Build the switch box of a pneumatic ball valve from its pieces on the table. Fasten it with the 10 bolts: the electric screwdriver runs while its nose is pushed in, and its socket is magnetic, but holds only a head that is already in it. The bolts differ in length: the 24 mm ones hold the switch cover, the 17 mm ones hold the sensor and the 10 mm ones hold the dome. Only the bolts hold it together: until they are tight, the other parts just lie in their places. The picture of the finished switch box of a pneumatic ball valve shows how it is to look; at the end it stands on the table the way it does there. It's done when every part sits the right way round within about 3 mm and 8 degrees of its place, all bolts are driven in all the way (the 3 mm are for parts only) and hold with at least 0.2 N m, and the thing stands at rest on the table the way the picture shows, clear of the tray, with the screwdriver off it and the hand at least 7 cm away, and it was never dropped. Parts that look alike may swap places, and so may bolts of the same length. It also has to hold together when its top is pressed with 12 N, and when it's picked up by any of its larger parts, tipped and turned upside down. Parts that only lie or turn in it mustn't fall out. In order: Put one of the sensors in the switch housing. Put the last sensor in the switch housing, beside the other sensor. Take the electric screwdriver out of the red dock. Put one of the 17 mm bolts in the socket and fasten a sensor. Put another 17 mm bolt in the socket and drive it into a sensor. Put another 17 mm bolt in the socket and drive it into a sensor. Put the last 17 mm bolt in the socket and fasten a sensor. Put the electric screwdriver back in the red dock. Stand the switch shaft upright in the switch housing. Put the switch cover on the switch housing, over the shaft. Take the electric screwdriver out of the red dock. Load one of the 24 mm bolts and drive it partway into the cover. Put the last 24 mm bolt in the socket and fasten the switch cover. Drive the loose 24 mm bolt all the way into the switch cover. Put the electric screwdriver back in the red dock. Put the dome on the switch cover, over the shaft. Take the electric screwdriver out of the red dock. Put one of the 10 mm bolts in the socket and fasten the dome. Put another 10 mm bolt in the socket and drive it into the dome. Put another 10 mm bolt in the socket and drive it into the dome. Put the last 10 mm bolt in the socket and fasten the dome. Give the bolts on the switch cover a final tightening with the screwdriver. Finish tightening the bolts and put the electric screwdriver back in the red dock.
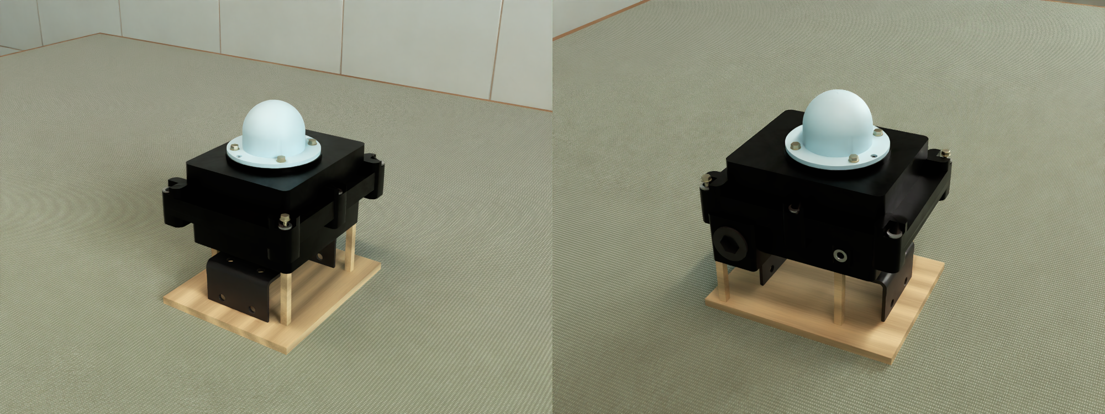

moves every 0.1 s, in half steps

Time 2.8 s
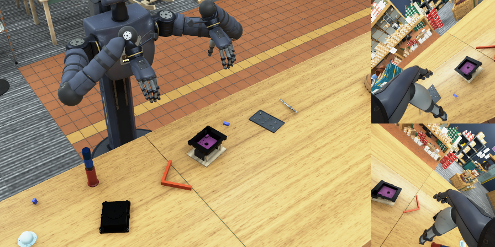C542 R460756586500600500557500418096t515488623i521606624m504606625r487607622l472604602e386752577 L531761646500600500443500582096t515512623i521394624m504394625r487393622l472396602e553765715

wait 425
Lm500501500
Li498500500m500515500r500508501l500501501
Li496500500m500547485r500538496l502520507
Li495500500m501555465r502563471l505552498
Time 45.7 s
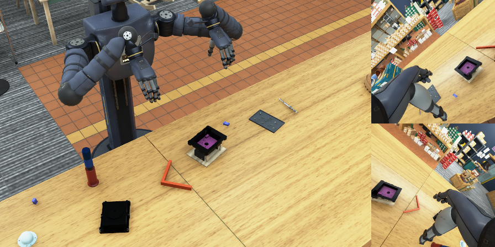C542 R460756586500600500557500418096t515488623i521606624m504606625r487607622l472604602e386752577 L531761646500600500443500582086t515512623i518395624m504427619r487418621l473408607e553765715

Lm502542453r502554450l507563471
Li498500500m502518464r502527451l505542452
Lr501505472
Ll500500482
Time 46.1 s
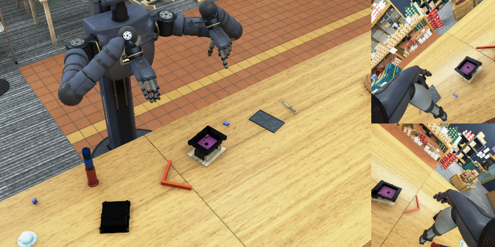C542 R460756586500600500557500418096t515488623i521606624m504606625r487607622l472604602e386752577 L531761646500600500443500582072t515512623i516395624m506456575r490460568l478462563e553765715

hold
Lm500500499r500500499l501500498
hold
Lt500499500i500501500
L502510499500504500500t500491502i500509502e501502515
L504528498500510500500t500488501i500512501e502502537
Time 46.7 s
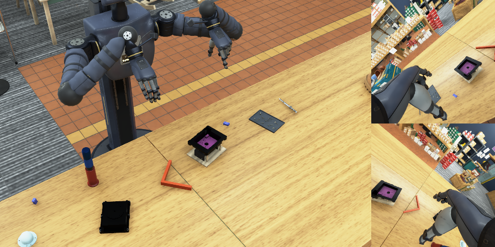C542 R460756586500600500557500418096t515488623i521606624m504606625r487607622l472604602e386752577 L531762646500600500444500583068t515510624i516397625m506456574r490460566l479462560e553766716

L509552496500518500500t500485501i500515501e501502564
L514572493500526500500t500489500i500512500e499512573
L518582491500532500500t500489500i500512500
L521588492498534501500t500488500i500512500
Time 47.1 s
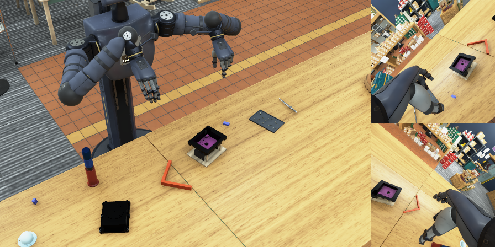C542 R460756586500600500557500418096t515488623i521606624m504606625r487607622l472604602e386753577 L534776645500600501460499592043t515494625i516415625m506456574r490460566l479462560e553769730

L519586493498536501500t500488500i500512500
L515586495500536500500t500490500i500512500
L514584493499536498500t500491500i500505500
L516584492497536499500t500492500i500505500
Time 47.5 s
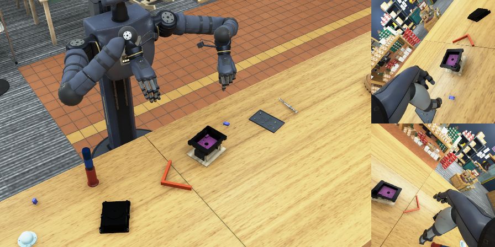C542 R460755586500600500557500418096t515488623i521606624m504606625r487607622l472604602e387752577 L537795643501600501486499599023t515481625i516429626m506456574r490460566l479462560e551774741

L517582494498536501500t500496499i500507499r500500499l500499499
L515580495500536500500t501482495i502522494m500500497r500500497l500499498
L514582493500536500500t503470489i505532487l501500497
L515586491500536500500t503474491i504524490m500500497r500500497l501500497
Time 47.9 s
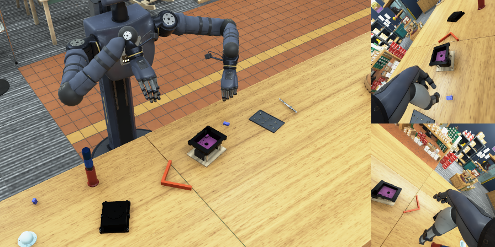C542 R460756586500600500557500418096t515488623i521606624m504606625r487607622l472604602e386752577 L541813642500600501514499599000t516462620i517449620m506456572r490460564l479461558e549779743

L516588492498536501500t499513504i498482506m500500502r500500502l500500502
L517590494497536499500r500500502l500500502
L515588495499534498500i495482505m500500503
L510584498499530498500r500500501l500500501
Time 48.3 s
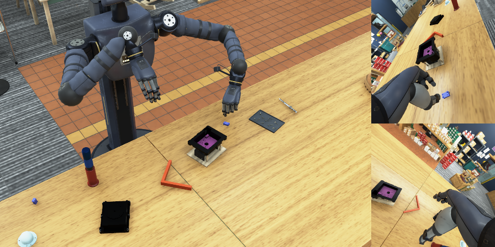C542 R461756586500600500557500418096t515488623i521606624m504606625r487607622l472604602e387752577 L545833640500600500539500592014t515473624i516433626m506456574r490460565l479461559e548786740

L504570498500520500500
L498550501
L498526501499502498500
L499510503
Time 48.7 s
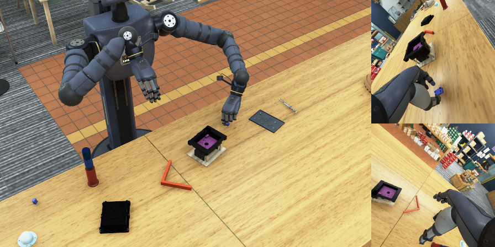C542 R461756586500600500557500418096t515488623i521606624m504606625r487607622l472604602e387752577 L545845640500600500548500588017t515476624i515431626m506456574r490460566l478461560e546791738

hold
L500500500
hold
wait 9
L501502502
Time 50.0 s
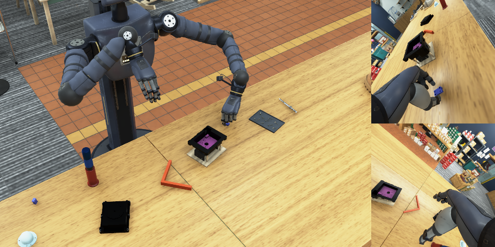C542 R461756586500600500557500418096t515488623i521606624m504606625r487607622l472604602e387752577 L545845640501600500548500588017t515476624i515431626m506456574r490460566l478461560e546791738

L500508504501500502500
L500514504
L500514504
L499510503
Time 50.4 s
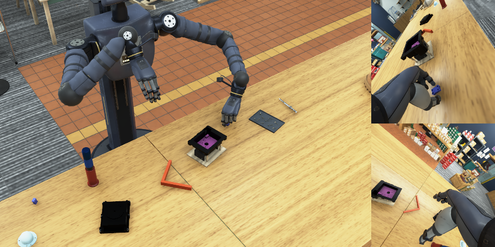C542 R461756586500600500557500418096t515488623i521606624m504606625r487607622l472604602e387752577 L545847641500600500548500588017t515476624i515431626m506456574r490460566l478461560e546792738

hold
L500500500
Lt500494500i500506500
hold
Li500506500
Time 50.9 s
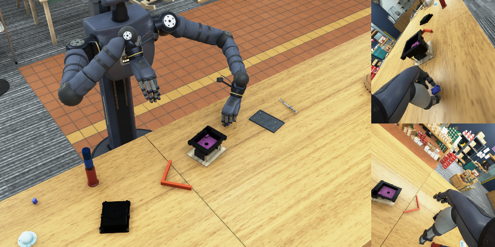C542 R460756586500600500557500418096t515488623i521606624m504606625r487607622l472604602e387752577 L545847641500600500548500588011t515472624i515435626m506456574r490460566l478461560e546792738

Lt500495500i501507500
Li501507500
Lt500496500i501507500
Lt500499500i500505499
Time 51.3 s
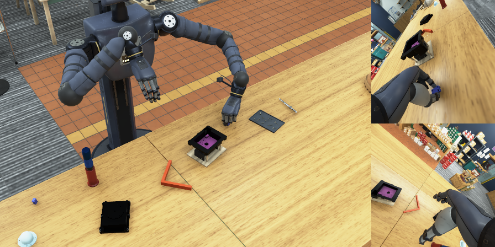C542 R460756586500600500557500418096t515488623i521606624m504606625r487607622l472604602e386752577 L545847641500600500548500588005t515468625i516440627m506456574r490460566l478461560e546792738

Lt500494498i501508497m500500499r500499499l500500499
Lt501489496i502513495m500500497r500500497l501500497
Lt501484494i502515494
Lt501485495i502514495m500500497r500500497l501499497
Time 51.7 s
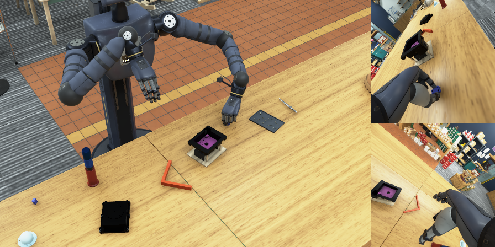C542 R460756586500600500557500418096t515488623i521606624m504606625r487607622l472604602e387752577 L545848641500600500548500588003t515467624i516442626m506456572r490460564l479461557e546792738

Lt501485495m500500497r500500497l501500497
Lm500500497r500500497l501500498
Lm500500497r500500497l500500498
Lt502486496m500500497r500499497l500500498
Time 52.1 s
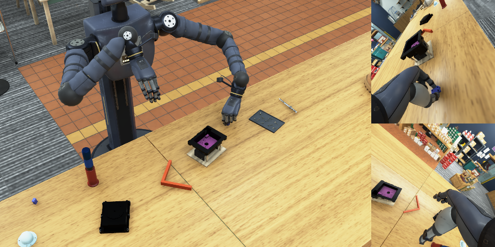C542 R460756586500600500557500418096t515488623i521606624m504606625r487607622l472604602e387752577 L545848641500600500548500588003t515467624i516442626m506456569r490460560l479461555e546792738

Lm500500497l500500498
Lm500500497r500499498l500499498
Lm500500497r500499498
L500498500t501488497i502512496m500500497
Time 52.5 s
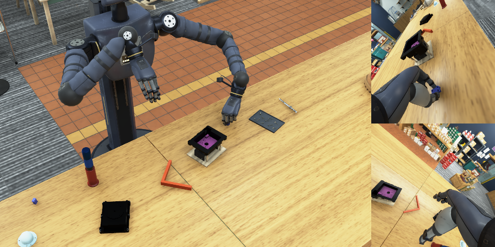C542 R460756586500600500557500418096t515488623i521606624m504606625r487607622l472604602e387752577 L545848641500600500548500588003t515467624i516442626m507456565r490459557l479460552e546792738

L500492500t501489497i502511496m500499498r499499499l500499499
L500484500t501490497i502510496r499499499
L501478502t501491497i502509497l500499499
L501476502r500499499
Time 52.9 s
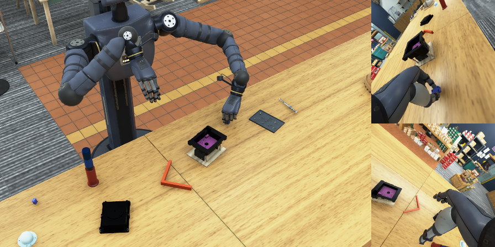C542 R461756586500600500557500418096t515488623i521606624m504606625r487607622l472604602e387752577 L545845642500600500548500588004t515467624i516442625m507455563r490458556l478459551e546791739

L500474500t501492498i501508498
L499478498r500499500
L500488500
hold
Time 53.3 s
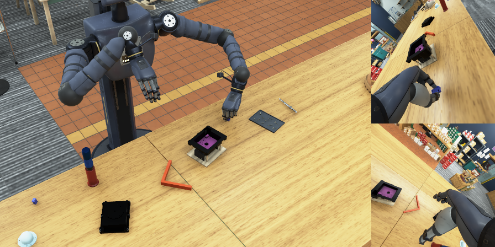C542 R460756586500600500557500418096t515488623i521606624m504606625r487607622l472604602e387752577 L545840641500600500548500588004t515467624i516442626m507455563r490457556l478458551e547789739

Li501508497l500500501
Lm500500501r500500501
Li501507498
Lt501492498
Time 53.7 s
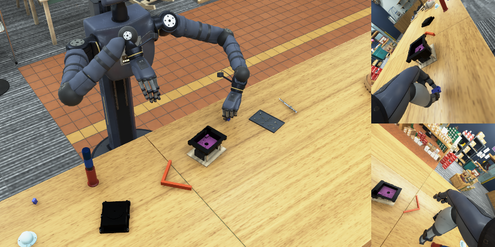C542 R461756586500600500557500418096t515488623i521606624m504606625r487607622l472604602e387752577 L545840642500600500548500588004t515467624i516442626m507455564r490457557l478458552e547789739

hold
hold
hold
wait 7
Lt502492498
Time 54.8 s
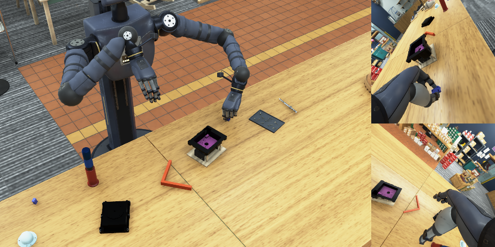C542 R461756586500600500557500418096t515488623i521606624m504606625r487607622l472604602e387752577 L545840642500600500548500588004t515467624i516442626m507455564r490457557l478458552e547789739

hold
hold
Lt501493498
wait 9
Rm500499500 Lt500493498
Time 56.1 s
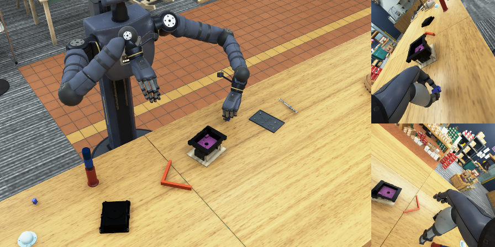C542 R461756586500600500557500418096t515488623i521606624m504606625r487607622l472604602e387752577 L545840642500600500548500588004t516467624i516442626m507455564r490457557l478458552e547789739

Ri498500500m500485500r500492501l500499501
Ri496500500m500453485r500462496l502480507
Ri495500500m501445465r502437471l505448498
Rm502458453r502446450l507437471
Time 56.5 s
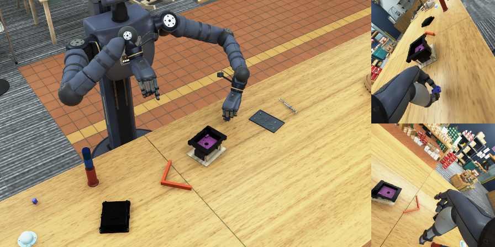C542 R461756586500600500557500418076t515488623i517605624m505554601r488553606l475566607e387752577 L545840642500600500548500588004t516467624i516442626m507455564r490457557l478458552e547789739

Ri498500500m502482464r502473451l505458452
Rr501495472l502486464
Rl500500482
hold
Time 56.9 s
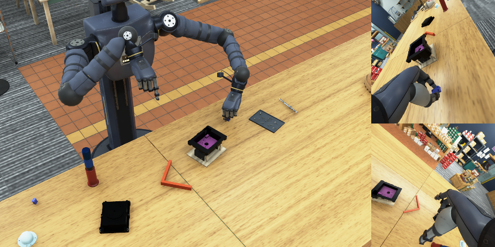C542 R461756586500600500557500418072t515488623i516605624m506544575r490540567l478538562e387752577 L545840642500600500548500588004t516467624i516442626m507455564r490457557l478458552e547789739

Rm500500499r500500499l500501497
Rl501501499
Rl501501499
hold
hold
hold
hold
Lt501493498
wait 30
R500502500502500499500t500505501i500496501 L497498499
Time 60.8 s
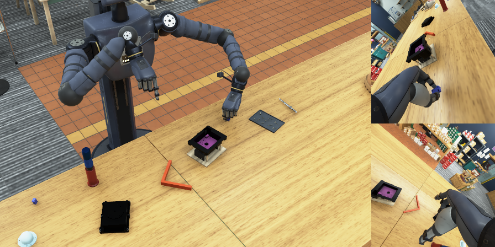C542 R461756586500600500557500418072t515488623i516605624m506544574r490540566l479539560e387752577 L545840642500600500548500588004t516467624i516442626m507455564r490457557l478458552e547789739

R503508496508500498500t500512501i500489501e493502499 L490492494496496506500
R506516493514502498500t500512501i500489501e486502498 L482484484492490511500
R510526489522504496500t500513500i500486500e479506499 L472478478487486515500
R511534486530504493500t500512500i500487500e472510498 L466474474483482521500
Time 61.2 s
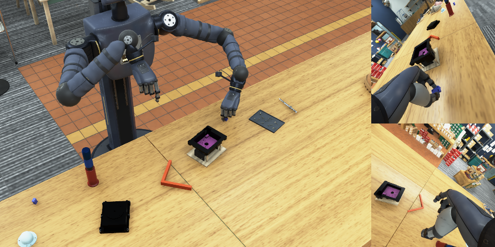C542 R462759585502599511556508418052t515501624i516592625m506544574r490540566l479539560e384753576 L541837638493600494542508591004t516467624i516442626m507455564r490457557l478458552e546790740

R513536485533504491500t500513500i500487500e468508497 L463470473482478524500e493506514
R514536487535504490500t500513500i500487500e467506500 L464466471480478523500
R513540485536504492500t500505500i500494500r500500499 L462472476481478525500e494512516
R515536484536504492500t501519497i501481497m500500498r500501498l500500498 L465472477481478525500
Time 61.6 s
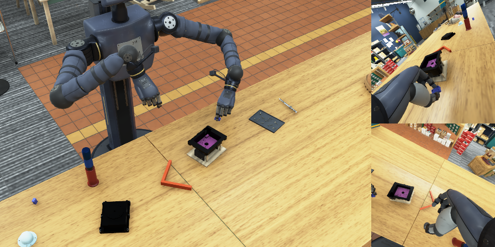C542 R465767583508593536555526420030t515515624i516576625m506544574r490540566l479539560e378756576 L532831632478595478523527593004t516467624i516442626m507455564r490457557l478458552e545792743

R514538487536504492500t503534491i504468490m500500497r500500497l500500497 L465474477481478525500
R510540489536504492500t504543484i505460483m500500497r500500497 L461474479481478525500
R510538489536504492500t499489502i498513503m500500502r500500502l500500501 L463470478481478525500
R511536490536504492500r500500502 L464472480481478525500
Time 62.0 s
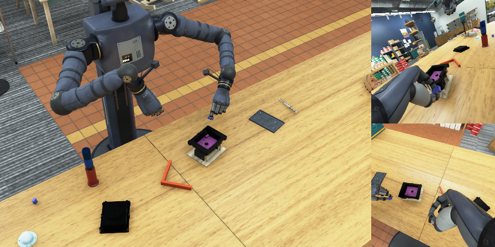C542 R468775582515579560554544429000t516541619i519552619m506544572r490540564l479539558e376765576 L524824626466585460501543590004t516467624i516442626m507455564r490457557l478458552e543793746

R511536490536504492500 L465476477480478523500
R511536490535504490500r500500501 L464478475480478523500
R511536490536504492500e503548507 L460478477481478525500
R509538491534504493500 L460476477481480525500
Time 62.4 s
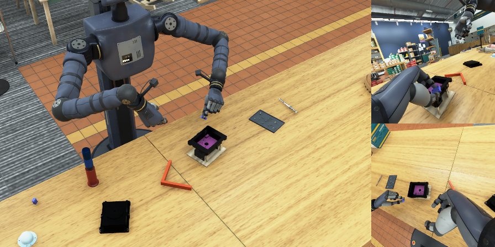C542 R471782580521559578556559441024t515519624i515574625m506544574r490540566l478539559e377774577 L516818620460571442478554581004t516467624i516442626m507455564r490457557l478458552e539800747

R511538495534504493500 L463478478481478525500
R514538498536506492500 L465478477481478525500
R514538498536504492500 L467480476481476525500
R514538498536504492500 L467478473481476525500
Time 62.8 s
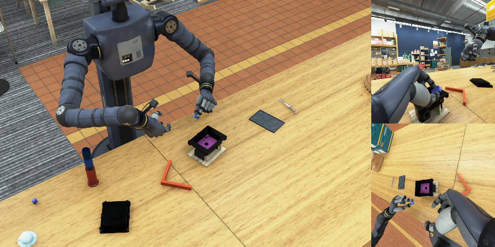C542 R474789580526534590558569457025t515519624i515574625m506544574r490540566l478539559e378783580 L508813614459554426455559567004t516467624i516442626m507455564r490457557l478458552e519824743

R517538499536504492500 L463478473481478525500
R519538502536504492500 L459474473480478523500
R520538506534504493500 L456470472480478523500
R520538510534504493500 L453468471482478524500
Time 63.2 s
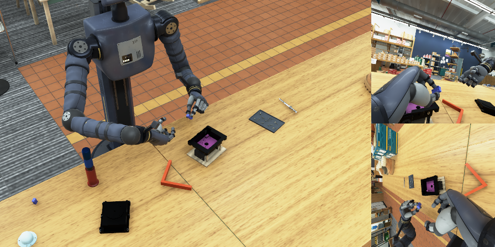C542 R478797580530507595561575475025t515519624i515574625m506544574r490540566l478539559e382792583 L500806608465535413435557549004t516467624i516442626m507455564r490457557l478458552e488840732

R522536514536506492500 L455468470482478524500
R523532520534506493500 L458470471483480521500e370496451
R520520528524502495500 L465478477487486515500
R520508533516502497500 L478486486491492509500e449492480
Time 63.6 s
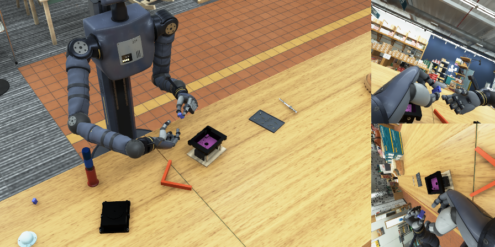C542 R483802584533483593564576491025t515519624i515574625m506544574r490540566l478539559e385800588 L491800602474520406421551533004t516467624i516442626m507455564r490457557l478458552e460841721

R518500534 L491494495495496504500
R514496529
R506496517
L498500501
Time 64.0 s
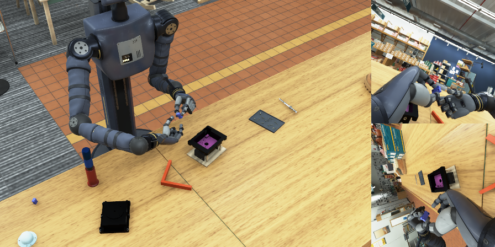C542 R486802590533480592565576493025t515519624i515574625m506544574r490540566l478539559e385803589 L490799601475517405419550530004t516467624i516442626m507455564r490457557l478458552e457840720

R500500500
hold
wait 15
R502498504
R504496514503500501500
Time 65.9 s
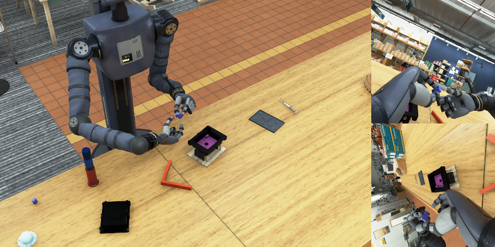C542 R486802590533480592565576493025t515519624i515574625m506544574r490540566l478539559e385803589 L490799601475517405419550530004t516467624i516442626m507455564r490457557l478458552e457840720

R506494522
R508494521
R507496519
R507498519
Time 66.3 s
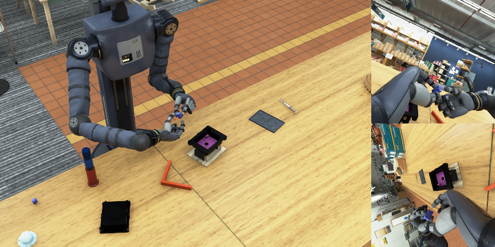C542 R488801595533479592564576494025t515519624i515574625m506544574r490540566l478539559e384804590 L490799601475517405419550530004t516467624i516442626m507455564r490457557l478458552e457840720

R504498514
hold
R501498502
Rt500503500i500498500
Rt500505500i500496500
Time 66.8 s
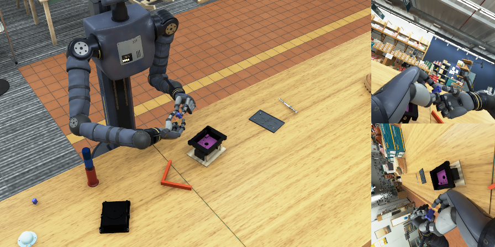C542 R488800596533479592564576494023t515520624i515573625m506544574r490540566l478539559e384805590 L490799601475517405419550530004t516467624i516442626m507455564r490457557l478458552e457840720

Ri500496500
Rt500504500i500496500
Rt500503500i500496500
Rt500503500i500496500
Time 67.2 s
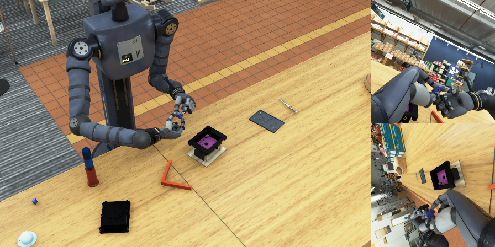C542 R488800596533479592564576494016t515525624i516568625m506544574r490540566l478539559e384804590 L490799601475517405419550530004t516467624i516442626m507455564r490457557l478458552e457840720

Rt500503500i500496500
Rt500503500i500496500
Rt500499500i500496500
Rt500501500i500499500
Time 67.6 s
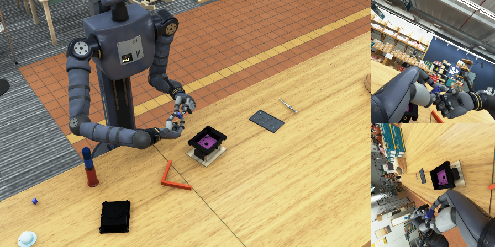C542 R488800596533479592564576494014t515526624i516565626m506544574r490540566l478539559e384804590 L490799601475517405419550530004t516467624i516442626m507455564r490457557l478458552e457840720

Rt500506499i500494498m500500499r500500499
Rt501513497i501489497m500500497r500500497l500500497
Rt501515496i502487496l501500497
Rm500500497r500500497
